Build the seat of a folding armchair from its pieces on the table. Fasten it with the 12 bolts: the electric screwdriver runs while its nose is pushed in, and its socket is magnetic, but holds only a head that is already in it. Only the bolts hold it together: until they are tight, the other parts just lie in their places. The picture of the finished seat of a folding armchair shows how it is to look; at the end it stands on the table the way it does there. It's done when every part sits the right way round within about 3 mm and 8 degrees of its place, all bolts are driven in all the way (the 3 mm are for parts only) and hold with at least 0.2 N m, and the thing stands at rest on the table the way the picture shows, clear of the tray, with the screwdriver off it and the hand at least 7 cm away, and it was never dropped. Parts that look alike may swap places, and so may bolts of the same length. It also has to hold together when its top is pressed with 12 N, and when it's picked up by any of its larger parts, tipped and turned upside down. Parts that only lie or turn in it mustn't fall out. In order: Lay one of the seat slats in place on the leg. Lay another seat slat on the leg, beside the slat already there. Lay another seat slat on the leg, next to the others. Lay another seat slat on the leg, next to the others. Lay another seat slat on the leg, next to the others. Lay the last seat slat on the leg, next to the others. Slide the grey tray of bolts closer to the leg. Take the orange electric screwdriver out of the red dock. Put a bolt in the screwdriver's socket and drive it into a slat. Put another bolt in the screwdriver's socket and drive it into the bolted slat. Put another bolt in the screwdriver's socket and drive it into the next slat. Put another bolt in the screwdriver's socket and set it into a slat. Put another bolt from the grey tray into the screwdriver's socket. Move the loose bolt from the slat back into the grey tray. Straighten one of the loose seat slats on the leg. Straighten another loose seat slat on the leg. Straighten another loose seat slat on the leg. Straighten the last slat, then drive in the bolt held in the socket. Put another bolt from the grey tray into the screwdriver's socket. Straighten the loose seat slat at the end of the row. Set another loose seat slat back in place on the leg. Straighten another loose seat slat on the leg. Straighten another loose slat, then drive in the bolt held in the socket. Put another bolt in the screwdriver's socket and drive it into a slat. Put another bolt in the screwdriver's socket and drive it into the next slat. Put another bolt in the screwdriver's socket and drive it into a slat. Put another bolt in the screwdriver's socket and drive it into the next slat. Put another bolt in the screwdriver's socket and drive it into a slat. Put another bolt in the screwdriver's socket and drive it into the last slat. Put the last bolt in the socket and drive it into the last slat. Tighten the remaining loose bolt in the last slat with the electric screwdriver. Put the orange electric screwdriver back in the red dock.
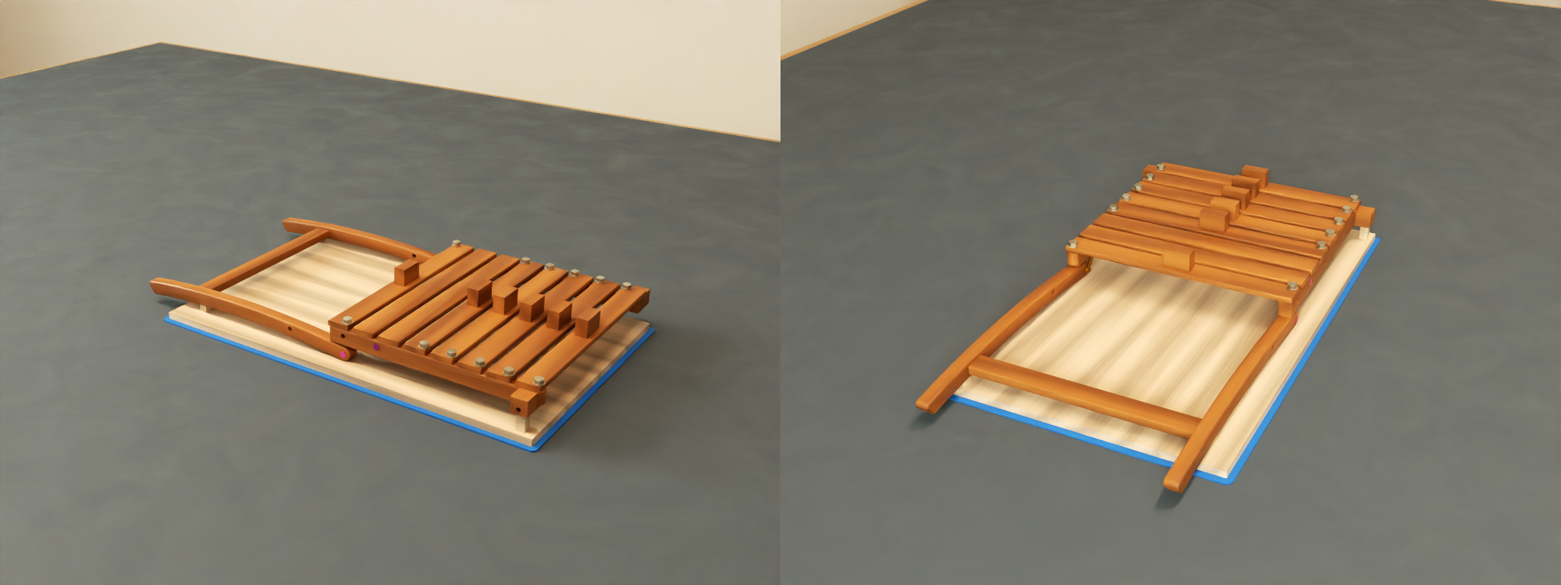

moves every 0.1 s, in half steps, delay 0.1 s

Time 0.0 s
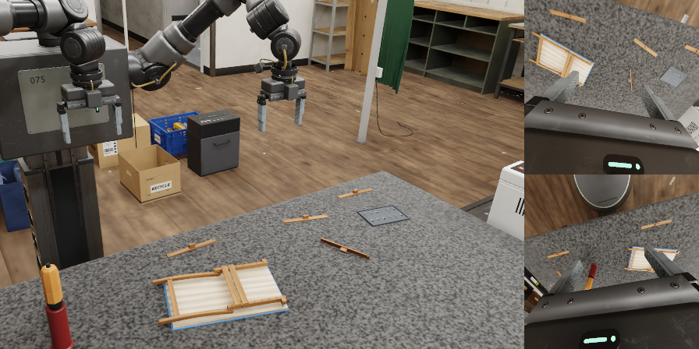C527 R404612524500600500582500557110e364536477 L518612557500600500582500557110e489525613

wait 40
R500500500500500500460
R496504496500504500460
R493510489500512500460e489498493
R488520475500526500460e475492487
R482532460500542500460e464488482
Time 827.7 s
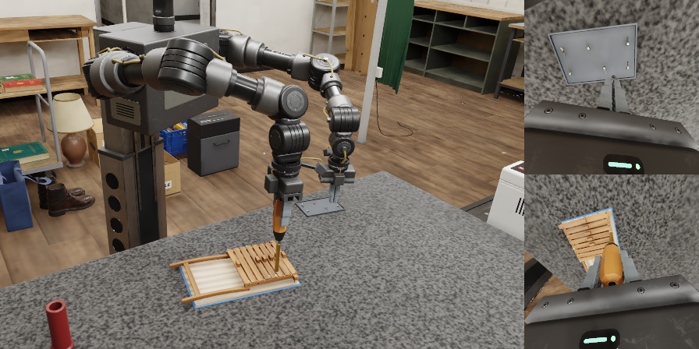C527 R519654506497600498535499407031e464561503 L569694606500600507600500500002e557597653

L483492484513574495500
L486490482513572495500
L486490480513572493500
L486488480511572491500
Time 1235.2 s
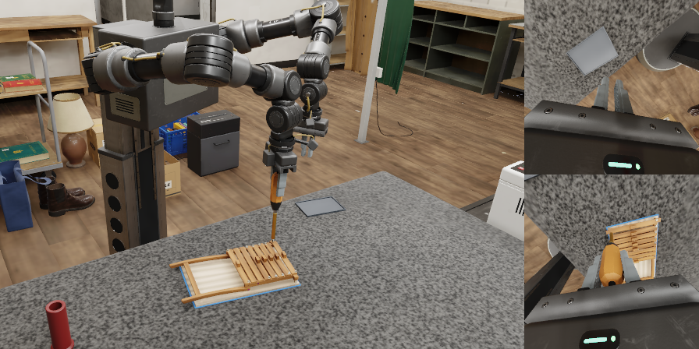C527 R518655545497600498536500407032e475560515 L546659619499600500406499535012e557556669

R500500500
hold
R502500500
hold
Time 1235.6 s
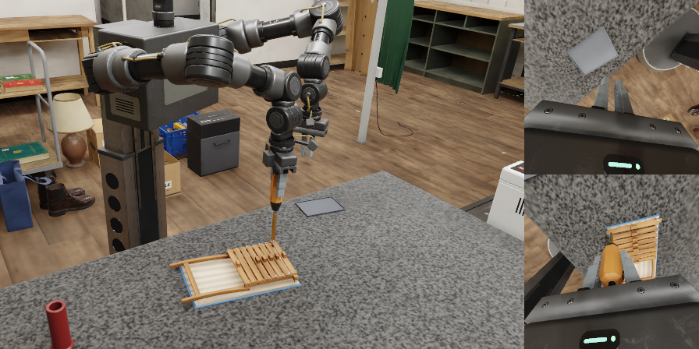C527 R518656545497600499536500407032e475560515 L546659619499600500406499535012e557556669

R500500502
R498498502
R496500502
hold
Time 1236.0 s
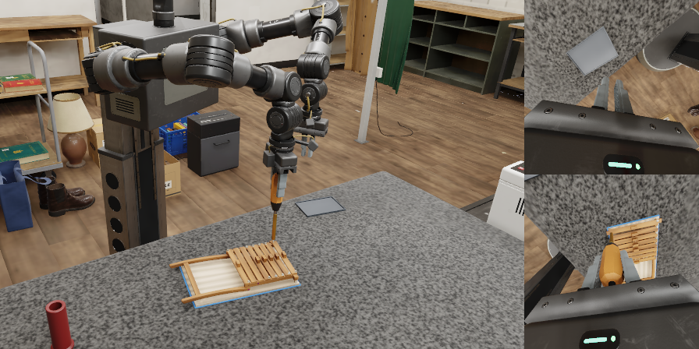C527 R518656546498600498536499407032e475560515 L546659619499600500406499535012e557556669

R498500498
hold
R504498498
R504498500
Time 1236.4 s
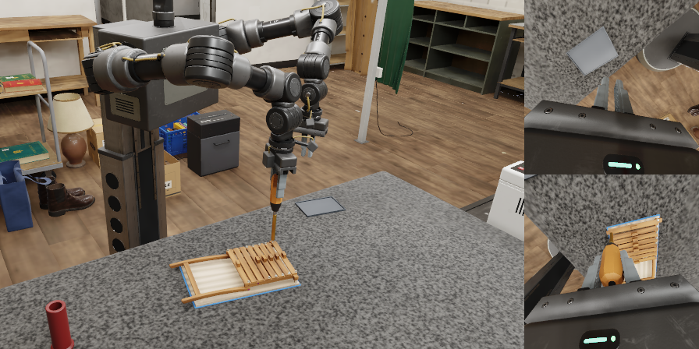C527 R518656545497600499536500407032e475560515 L546659619499600500406499535012e557556669

R504498502
R502498504
R498498504
hold
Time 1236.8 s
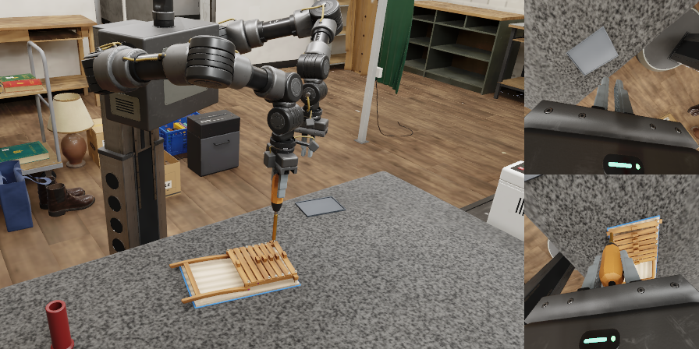C527 R519656546497600498536500407032e475561515 L546659619499600500406499535012e557556669

R496496500
R498496498
R500496496
hold
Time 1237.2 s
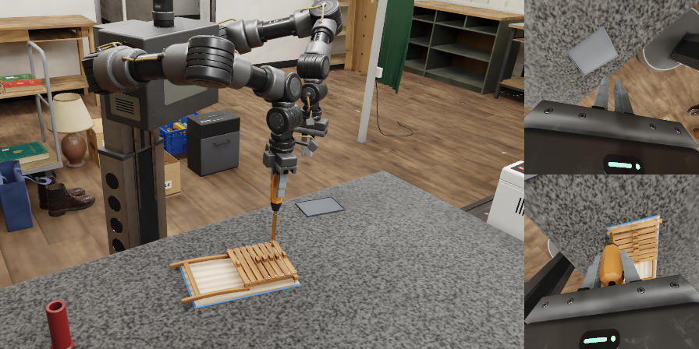C527 R519656545497600499536500407032e475560515 L546659619499600500406499535012e557556669

R502498500
R502498502
R500498504
R496498504
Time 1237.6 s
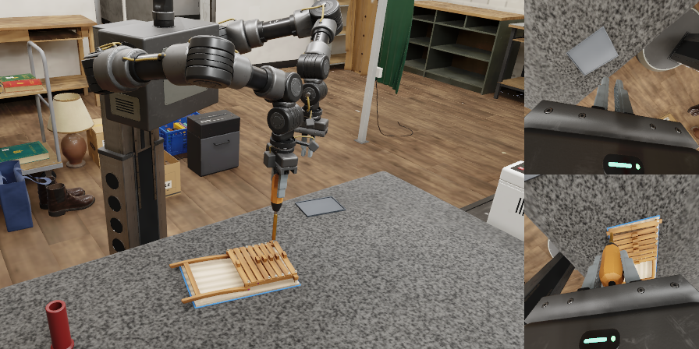C527 R519656546497600499536500407032e475560515 L546659619499600500406499535012e557556669

hold
R496498500
R498498498
R500500498
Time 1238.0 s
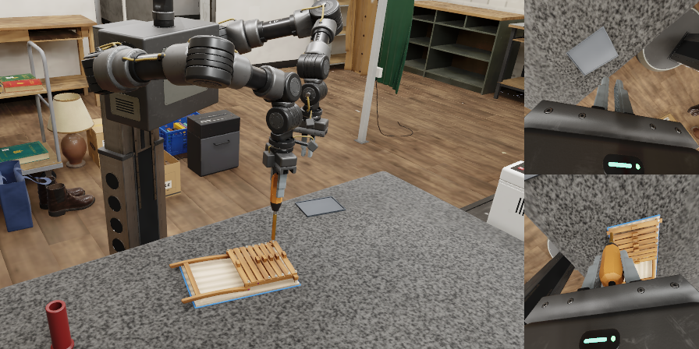C527 R518656546497600498536499407032e475560515 L546659619499600500406499535012e557556669

hold
R500498500
hold
hold
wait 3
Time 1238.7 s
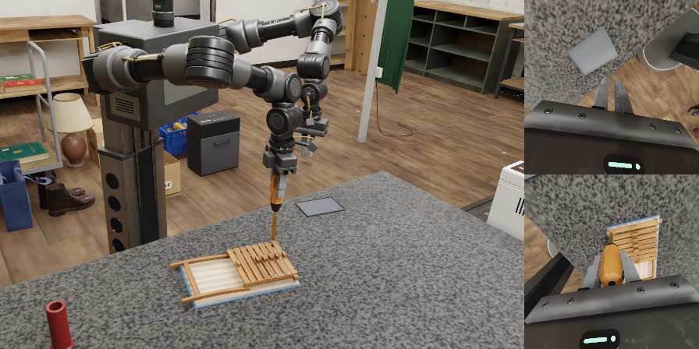C527 R518656545497600499536500407032e475561515 L546659619499600500406499535012e557556669

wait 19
R500500500
hold
R498498500
R496496498
hold
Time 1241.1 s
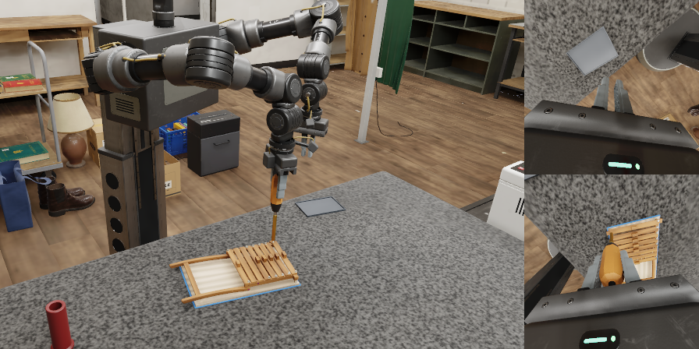C527 R518657545497600499536500407032e475561514 L546659619499600500406499535012e557556669

R496496500
R496498500
R496502500
hold
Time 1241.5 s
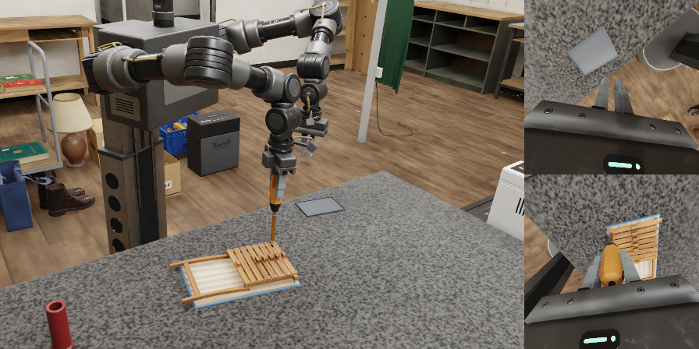C527 R518656545497600499536500407032e474561514 L546659619499600500406499535012e557556669

R500502498
R502500500
hold
R500498502
